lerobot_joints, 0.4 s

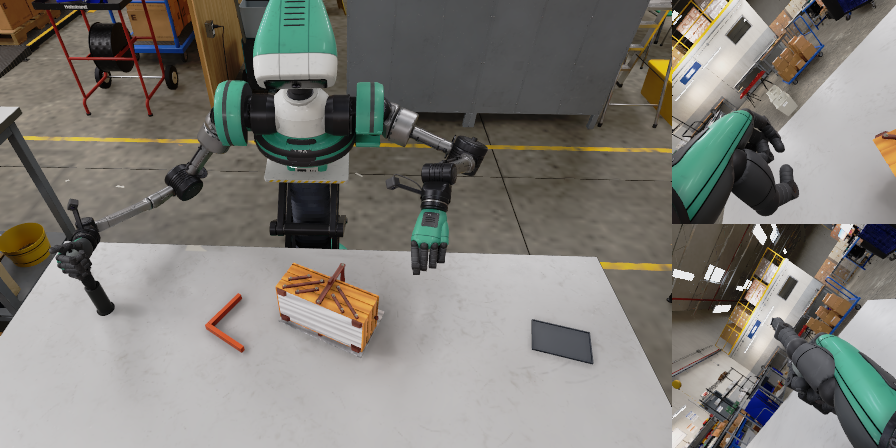R joints 17 35 31 74 127 -55 2, 558 -487 228, 49 85 20, 84 -52 15, 0, tips 68 94 80, 22 33 66, 5 30 59, -11 28 54, -27 33 65. L joints 64 67 -34 107 63 -61 15, 610 310 292, 36 0 -93, -90 26 -35, 8, tips 17 -31 106, 18 -64 108, 6 -44 74, -10 -41 66, -21 -39 59. Torso joints 204. Base. Camera 1267 163 1053, -72 -4 -69, -4 100 -1
{"right_j1.pos": 17.3, "right_j2.pos": 34.8, "right_j3.pos": 30.6, "right_j4.pos": 74.2, "right_j5.pos": 126.7, "right_j6.pos": -55.3, "right_j7.pos": 1.6, "right_grip.pos": 0, "right_thumb_x.pos": 68.1, "right_thumb_y.pos": 94.0, "right_thumb_z.pos": 79.7, "right_index_x.pos": 21.8, "right_index_y.pos": 33.0, "right_index_z.pos": 66.0, "right_middle_x.pos": 4.9, "right_middle_y.pos": 30.2, "right_middle_z.pos": 58.7, "right_ring_x.pos": -11.4, "right_ring_y.pos": 27.6, "right_ring_z.pos": 53.6, "right_little_x.pos": -26.7, "right_little_y.pos": 32.9, "right_little_z.pos": 64.9, "left_j1.pos": 64.2, "left_j2.pos": 66.9, "left_j3.pos": -33.8, "left_j4.pos": 106.6, "left_j5.pos": 63.1, "left_j6.pos": -60.7, "left_j7.pos": 15.1, "left_grip.pos": 8, "left_thumb_x.pos": 17.3, "left_thumb_y.pos": -30.7, "left_thumb_z.pos": 106.4, "left_index_x.pos": 17.8, "left_index_y.pos": -63.5, "left_index_z.pos": 108.3, "left_middle_x.pos": 6.1, "left_middle_y.pos": -43.7, "left_middle_z.pos": 74.0, "left_ring_x.pos": -10.0, "left_ring_y.pos": -40.6, "left_ring_z.pos": 65.9, "left_little_x.pos": -21.5, "left_little_y.pos": -39.3, "left_little_z.pos": 59.1, "t1.pos": 204.3, "forward.pos": 0.0, "left.pos": 0.0, "turn_left.pos": 0.0}

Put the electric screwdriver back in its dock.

{"right_j1.pos": 17.6, "right_j2.pos": 34.5, "right_j3.pos": 30.6, "right_j4.pos": 73.0, "right_j5.pos": 126.6, "right_j6.pos": -56.1, "right_j7.pos": 0.5, "right_grip.pos": 0, "right_thumb_x.pos": 64.4, "right_thumb_y.pos": 95.7, "right_thumb_z.pos": 79.5, "right_index_x.pos": 22.3, "right_index_y.pos": 33.8, "right_index_z.pos": 62.4, "right_middle_x.pos": 4.9, "right_middle_y.pos": 33.3, "right_middle_z.pos": 57.3, "right_ring_x.pos": -11.4, "right_ring_y.pos": 28.9, "right_ring_z.pos": 50.0, "right_little_x.pos": -27.1, "right_little_y.pos": 34.3, "right_little_z.pos": 61.5, "left_j1.pos": 64.2, "left_j2.pos": 66.8, "left_j3.pos": -33.8, "left_j4.pos": 106.5, "left_j5.pos": 63.0, "left_j6.pos": -60.8, "left_j7.pos": 15.1, "left_grip.pos": 8, "left_thumb_x.pos": 17.3, "left_thumb_y.pos": -30.5, "left_thumb_z.pos": 106.4, "left_index_x.pos": 17.7, "left_index_y.pos": -63.6, "left_index_z.pos": 108.2, "left_middle_x.pos": 6.0, "left_middle_y.pos": -43.7, "left_middle_z.pos": 74.1, "left_ring_x.pos": -10.0, "left_ring_y.pos": -40.6, "left_ring_z.pos": 66.0, "left_little_x.pos": -21.2, "left_little_y.pos": -39.3, "left_little_z.pos": 58.5, "t1.pos": 204.3, "forward.pos": 0.0, "left.pos": -0.1, "turn_left.pos": 0.0}
